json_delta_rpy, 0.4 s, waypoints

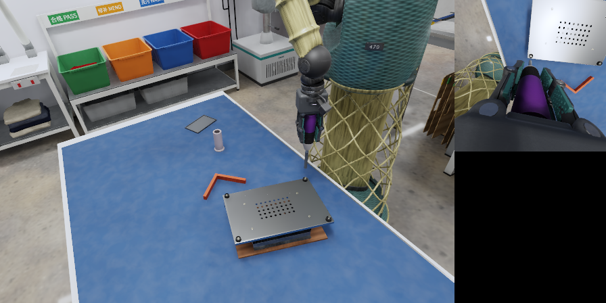R 578 -154 285, 1 1 -100, 38 -92 -1, 35. Base. Camera 1361 -61 831, -71 -35 -61, -37 92 -9

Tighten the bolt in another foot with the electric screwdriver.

{"arm": {"position": {"x": -2.7, "y": -1.2, "z": -5.2}, "rotation": {"roll": -0.2, "pitch": 0.3, "yaw": -0.2}, "grip": 0.22}, "base": {"forward": -0.1, "left": 0.0, "turn_left": 0.0}}
